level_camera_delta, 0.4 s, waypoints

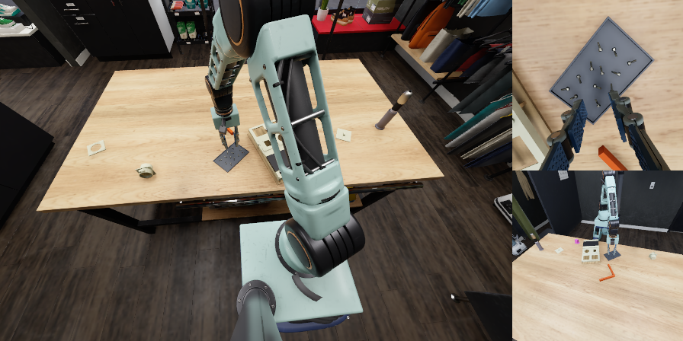R -113 602 492, 0 100 0, -96 0 -27, 35. Base. Camera 1427, 0 87 50, 100 0 0

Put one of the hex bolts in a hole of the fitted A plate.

R502518514500454500497
